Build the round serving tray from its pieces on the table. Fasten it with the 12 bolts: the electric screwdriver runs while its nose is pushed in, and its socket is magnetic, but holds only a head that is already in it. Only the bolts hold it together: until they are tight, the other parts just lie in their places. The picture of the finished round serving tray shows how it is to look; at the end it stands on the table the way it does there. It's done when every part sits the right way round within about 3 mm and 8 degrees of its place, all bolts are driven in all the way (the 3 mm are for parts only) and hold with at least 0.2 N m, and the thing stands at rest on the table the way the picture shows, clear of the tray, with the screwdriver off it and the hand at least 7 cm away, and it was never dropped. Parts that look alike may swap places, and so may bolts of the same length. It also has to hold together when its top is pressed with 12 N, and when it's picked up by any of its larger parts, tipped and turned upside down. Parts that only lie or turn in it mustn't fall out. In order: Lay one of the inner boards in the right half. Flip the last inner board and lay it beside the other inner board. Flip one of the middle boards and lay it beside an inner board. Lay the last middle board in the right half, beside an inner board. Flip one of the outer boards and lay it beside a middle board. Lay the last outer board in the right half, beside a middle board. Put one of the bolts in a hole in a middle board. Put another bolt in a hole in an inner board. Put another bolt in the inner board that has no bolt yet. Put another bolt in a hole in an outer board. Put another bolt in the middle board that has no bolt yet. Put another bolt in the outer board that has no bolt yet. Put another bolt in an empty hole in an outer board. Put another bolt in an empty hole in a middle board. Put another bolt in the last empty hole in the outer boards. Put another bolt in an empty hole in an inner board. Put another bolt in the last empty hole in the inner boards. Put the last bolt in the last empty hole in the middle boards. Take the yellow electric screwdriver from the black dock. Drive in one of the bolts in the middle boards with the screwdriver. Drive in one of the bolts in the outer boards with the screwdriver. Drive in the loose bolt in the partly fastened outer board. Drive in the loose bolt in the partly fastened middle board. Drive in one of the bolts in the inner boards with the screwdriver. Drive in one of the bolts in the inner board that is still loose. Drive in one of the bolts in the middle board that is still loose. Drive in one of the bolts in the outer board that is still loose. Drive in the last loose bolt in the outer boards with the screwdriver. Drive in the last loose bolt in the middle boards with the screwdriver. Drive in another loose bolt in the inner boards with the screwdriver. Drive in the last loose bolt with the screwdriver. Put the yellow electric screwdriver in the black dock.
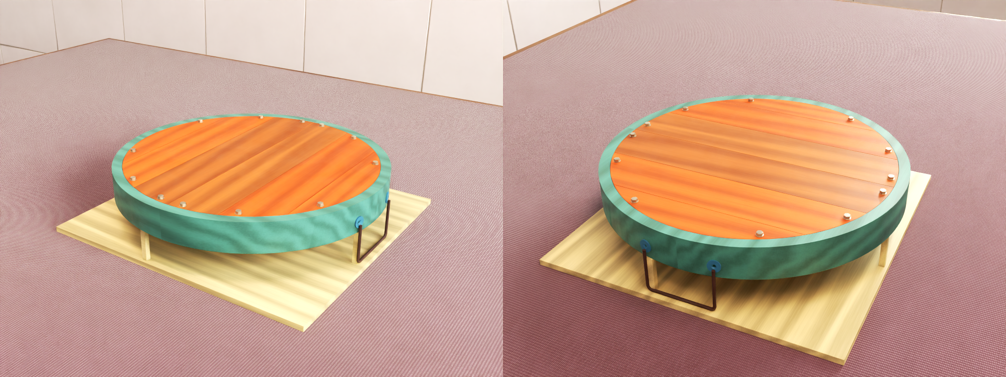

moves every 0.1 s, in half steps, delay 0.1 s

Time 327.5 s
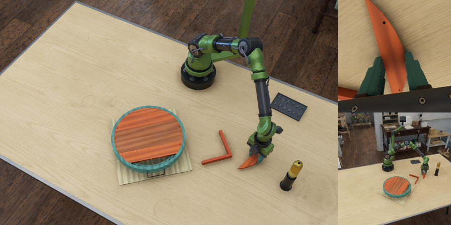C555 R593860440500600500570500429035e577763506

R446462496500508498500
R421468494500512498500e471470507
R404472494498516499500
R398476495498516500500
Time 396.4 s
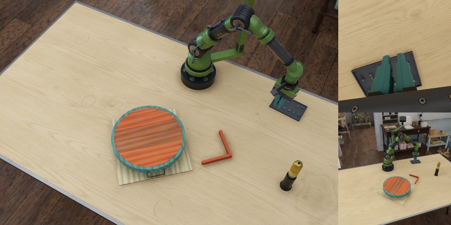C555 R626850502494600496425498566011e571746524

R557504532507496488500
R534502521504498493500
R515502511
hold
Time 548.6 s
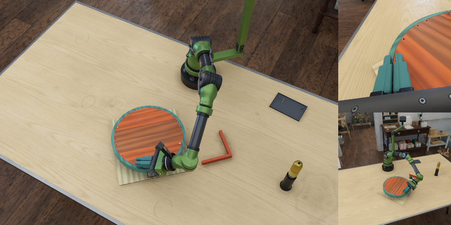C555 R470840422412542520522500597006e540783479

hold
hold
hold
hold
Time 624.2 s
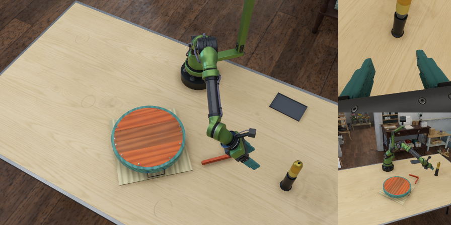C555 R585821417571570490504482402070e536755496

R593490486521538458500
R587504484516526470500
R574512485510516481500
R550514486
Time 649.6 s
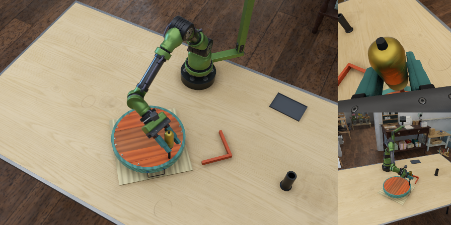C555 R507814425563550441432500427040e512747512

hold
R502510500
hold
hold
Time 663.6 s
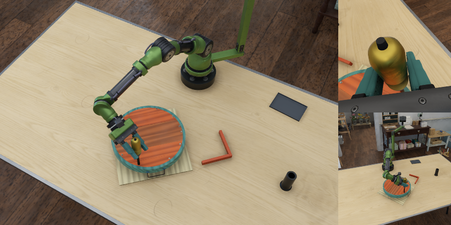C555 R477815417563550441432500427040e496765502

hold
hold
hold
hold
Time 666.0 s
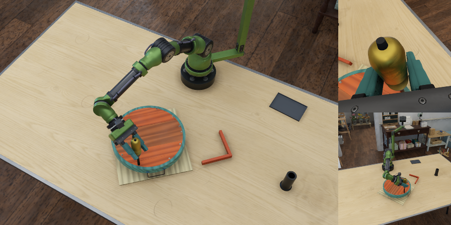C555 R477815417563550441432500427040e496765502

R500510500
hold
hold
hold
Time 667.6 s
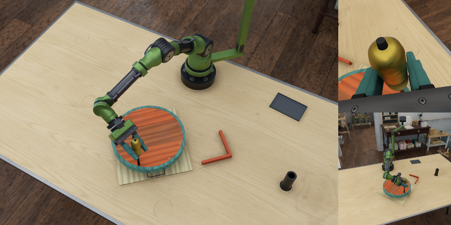C555 R477816417563550441432500427040e495765502

hold
hold
hold
hold
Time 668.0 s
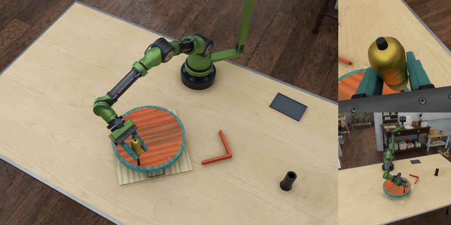C555 R477816417563550441432500427040e496765502

hold
hold
hold
hold
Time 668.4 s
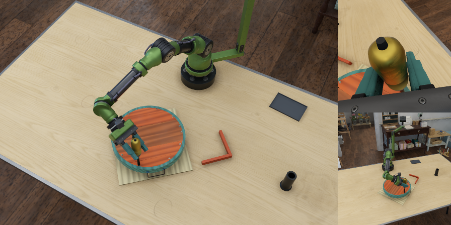C555 R477816417563550441432500427040e496765502

hold
hold
hold
hold
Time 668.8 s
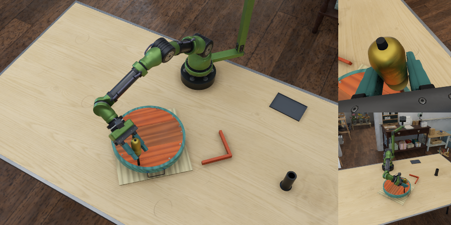C555 R477816417563550441432500427040e496765502

hold
hold
hold
hold
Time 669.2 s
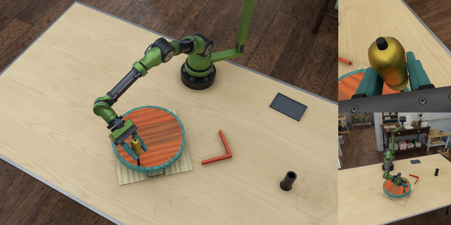C555 R477816417563550441432500427040e496765502

hold
hold
hold
hold
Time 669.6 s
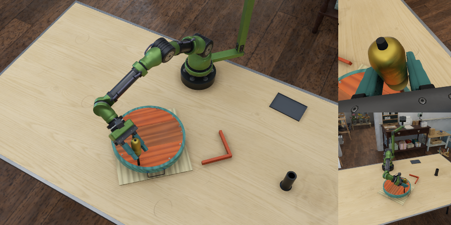C555 R477816417563550441432500427040e496765502

hold
hold
hold
R500504500
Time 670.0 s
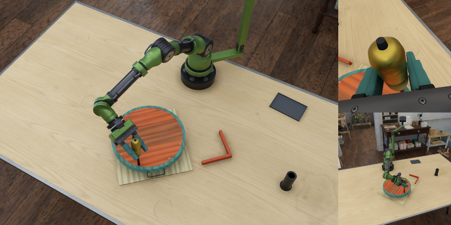C555 R477816417563550441432500427040e496765502

R500492500
R497478503
R486468511
R466466522e495500503
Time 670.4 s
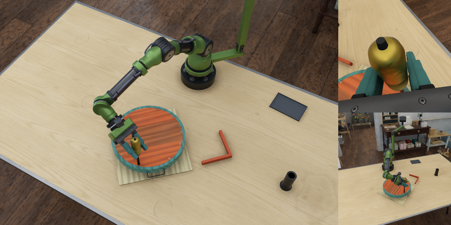C555 R476812418563550441432500427040e495764503

R444480534e485518495
R433492538e476532493
R436498535
R453504525e477528497
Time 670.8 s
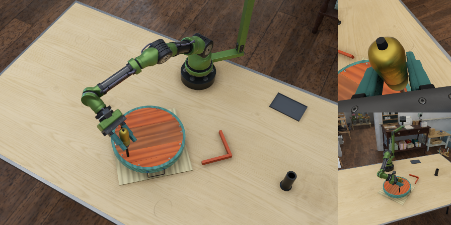C555 R465809425563550441432500427040e493768502

R476512514
R493518504
R498516500
R498512500
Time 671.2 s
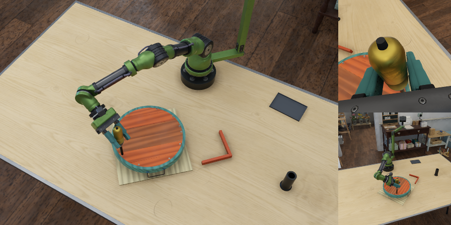C555 R460812427563550441432500427040e489772502

R500508500
R500508500
R500512502
R500514502
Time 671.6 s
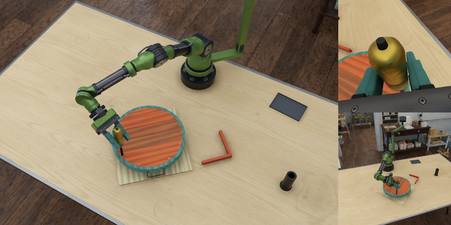C555 R460813427563550441432500427040e489772501

R500512500
R500514500
hold
hold
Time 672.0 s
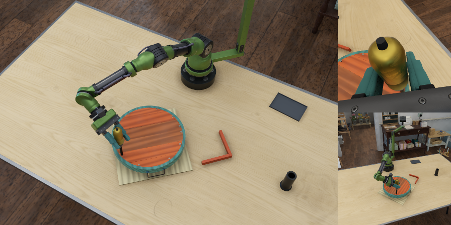C555 R460814427563551441432500427040e489772501

R500514500
hold
hold
hold
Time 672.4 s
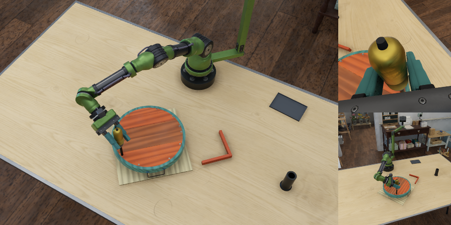C555 R460814427563550441432500427040e489773501

hold
R500510498
hold
hold
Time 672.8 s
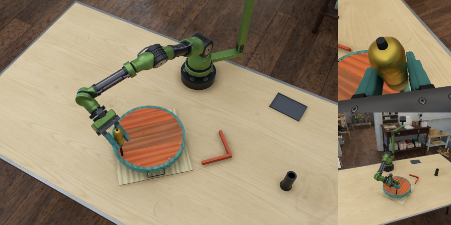C555 R460815427563550441432500427040e489773501

R500510500
hold
hold
hold
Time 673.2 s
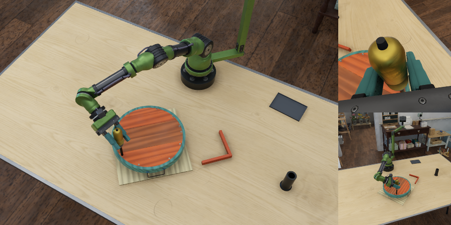C555 R460815427563550441432500427040e489773501

hold
hold
hold
hold
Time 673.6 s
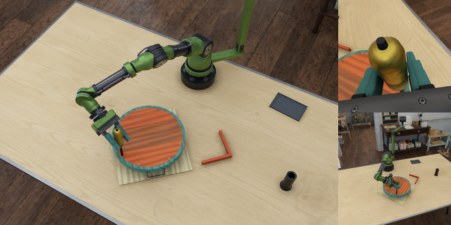C555 R460815427563550441432500427040e489773501

R502510500
hold
hold
R500510498
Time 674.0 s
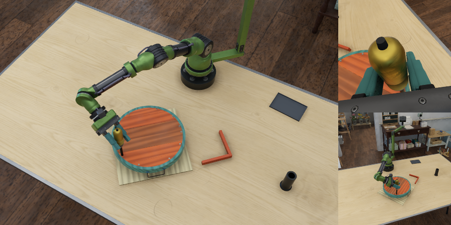C555 R460815427563550441432500427040e489773501

hold
hold
hold
R500510500
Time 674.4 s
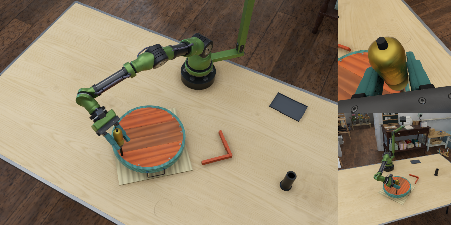C555 R460815427563550441432500427040e489773501

hold
hold
hold
hold
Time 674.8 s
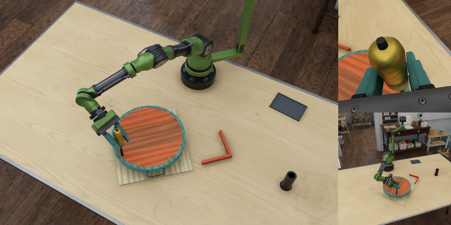C555 R460815427563550441432500427040e489773501

hold
R500510500
hold
hold
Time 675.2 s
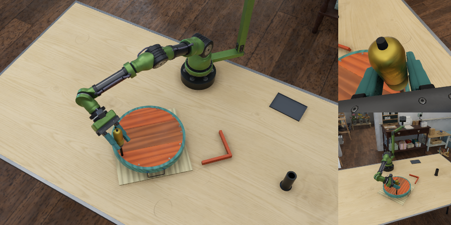C555 R460815427563550441432500427040e489773501

hold
hold
hold
hold
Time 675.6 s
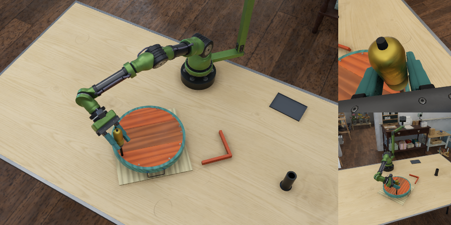C555 R460815427563550441432500427040e489773501

hold
R502510500
hold
hold
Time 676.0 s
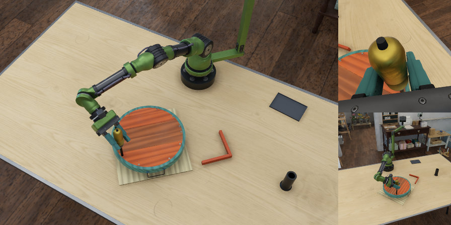C555 R460816427563550441432500427040e489773501

R500510498
hold
hold
hold
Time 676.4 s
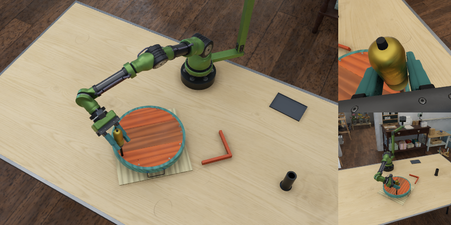C555 R460816427563550441432500427040e489773501

hold
hold
hold
hold
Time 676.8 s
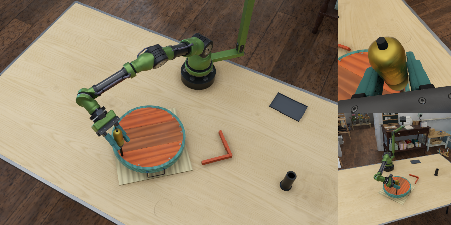C555 R460816427563550441432500427040e489773501

hold
hold
hold
hold
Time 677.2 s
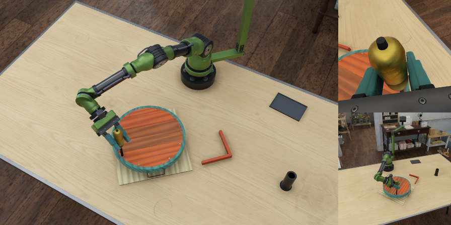C555 R460816427563550441432500427040e489773501

hold
hold
hold
hold
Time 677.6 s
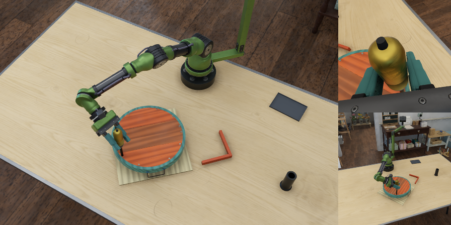C555 R460816427563550441432500427040e489773501

hold
hold
hold
hold
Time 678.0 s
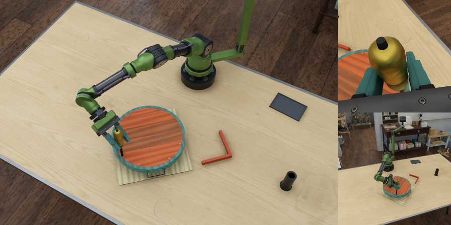C555 R460816427563550441432500427040e489773501

hold
hold
hold
hold
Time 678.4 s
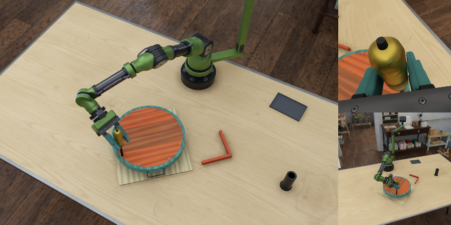C555 R460816427563550441432500427040e489773501

hold
hold
hold
hold
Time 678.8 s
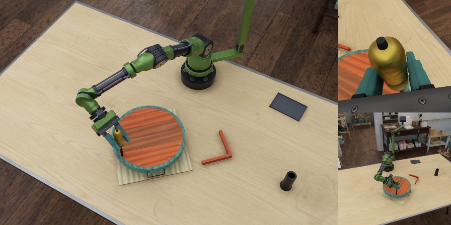C555 R460816427563550441432500427040e489773501

hold
hold
R500506500
R500494500
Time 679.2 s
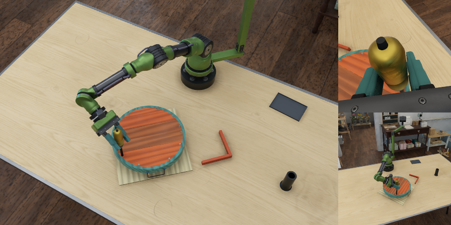C555 R460816427563550441432500427040e489773501

R499482502e505498497
R493474512
R484464528e501490506
R474476547
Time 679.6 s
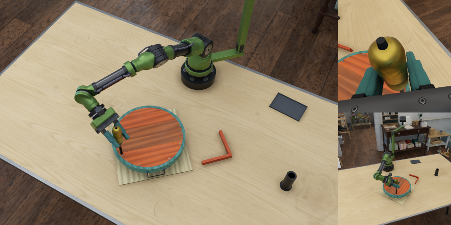C555 R459812429563550441432500427040e489773501

R470492554e491496512
R475504543
R486512526
R493514512
